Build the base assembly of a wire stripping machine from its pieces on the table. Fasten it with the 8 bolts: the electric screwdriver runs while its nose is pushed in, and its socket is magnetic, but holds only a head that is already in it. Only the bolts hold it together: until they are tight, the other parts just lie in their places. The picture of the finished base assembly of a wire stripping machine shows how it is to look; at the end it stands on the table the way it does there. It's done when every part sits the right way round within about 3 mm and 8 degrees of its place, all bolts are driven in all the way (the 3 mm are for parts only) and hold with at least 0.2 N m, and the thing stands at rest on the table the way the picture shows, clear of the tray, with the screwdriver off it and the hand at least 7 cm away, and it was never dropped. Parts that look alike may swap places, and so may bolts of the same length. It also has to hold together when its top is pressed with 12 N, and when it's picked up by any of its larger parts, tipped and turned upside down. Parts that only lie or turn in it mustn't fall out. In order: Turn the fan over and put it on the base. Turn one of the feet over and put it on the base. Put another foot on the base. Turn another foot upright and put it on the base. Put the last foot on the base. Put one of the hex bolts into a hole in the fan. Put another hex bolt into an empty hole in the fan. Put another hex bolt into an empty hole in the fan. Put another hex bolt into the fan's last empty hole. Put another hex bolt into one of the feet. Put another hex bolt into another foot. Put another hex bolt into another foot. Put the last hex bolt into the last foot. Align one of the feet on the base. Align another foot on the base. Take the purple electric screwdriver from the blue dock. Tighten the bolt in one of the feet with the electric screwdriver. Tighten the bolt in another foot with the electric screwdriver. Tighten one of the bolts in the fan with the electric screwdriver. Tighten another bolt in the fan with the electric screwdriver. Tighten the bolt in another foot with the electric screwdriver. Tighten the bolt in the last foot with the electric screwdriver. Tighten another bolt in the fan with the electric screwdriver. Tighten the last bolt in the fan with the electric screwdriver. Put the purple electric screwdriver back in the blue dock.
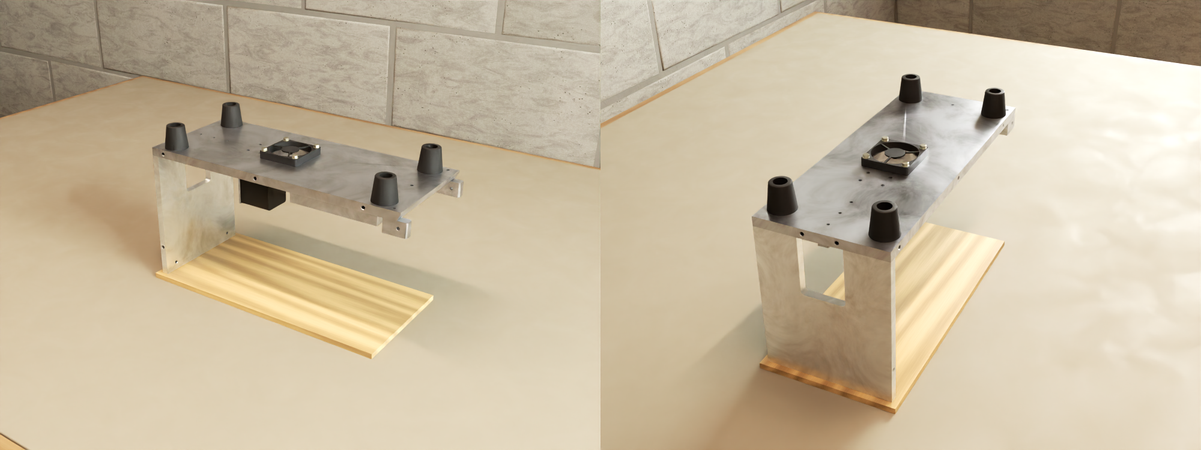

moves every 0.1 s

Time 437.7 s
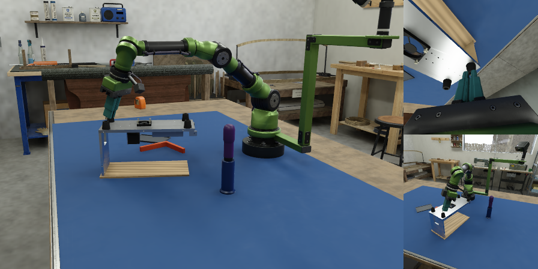C515 R429565538465593514459499409005e517518566

R500506499500499502500
R500506499
R499506500
R500506500
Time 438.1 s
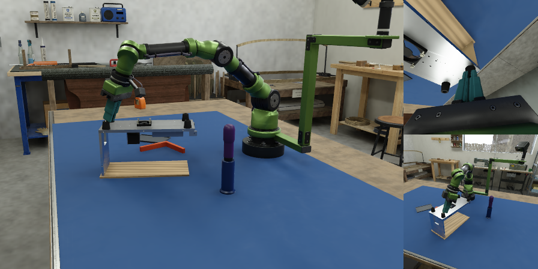C515 R428568537464592514460498408005e518517566

R500505500
hold
R500501500
hold
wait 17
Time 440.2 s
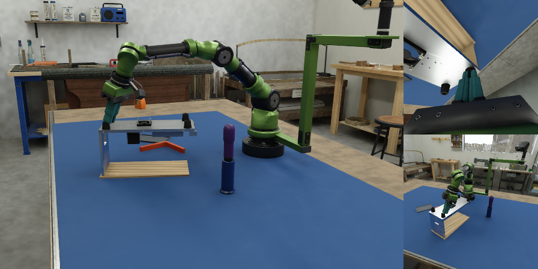C515 R429569537464592514460498408005e518517566

R500499500499501499500
R501499500499502498500
hold
hold
hold
